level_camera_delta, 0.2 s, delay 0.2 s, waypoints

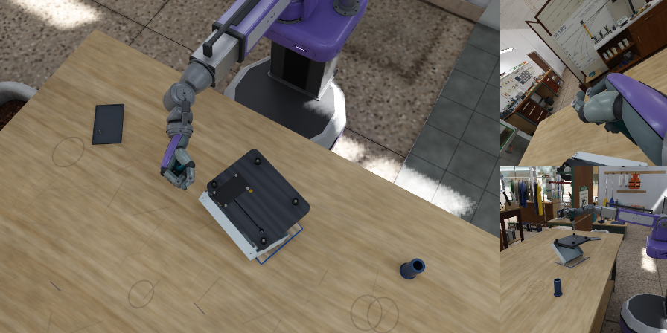R -148 972 363, 63 23 -74, -76 4 -64, 0, tips 36 65 102, 18 32 74, 6 29 74, -8 26 68, -19 27 69. Base. Camera 1300, -2 92 39, 100 2 0

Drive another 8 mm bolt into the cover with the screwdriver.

R548473489490496500500t499501499i500499499m500500500r500500496l501500483 B500500500
